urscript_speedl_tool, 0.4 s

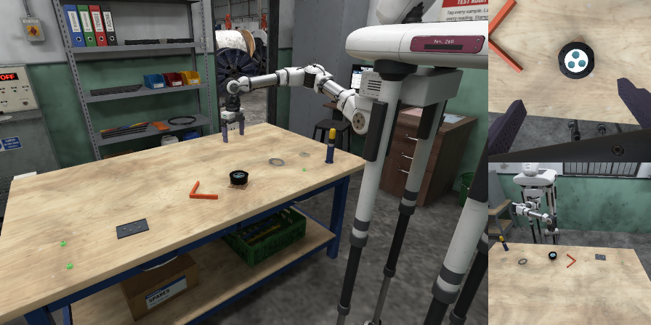R -57 421 1196, 0 100 0, 60 0 80, 107. Base. Camera 678, -1 42 91, 100 2 0

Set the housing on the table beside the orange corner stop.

speedl(in_tool([-0.038, 0.017, 0.214, -0.01, 0.01, 0.24]), a=5)
rq_move(7)
set_base([0.000, 0.000, 0.000])
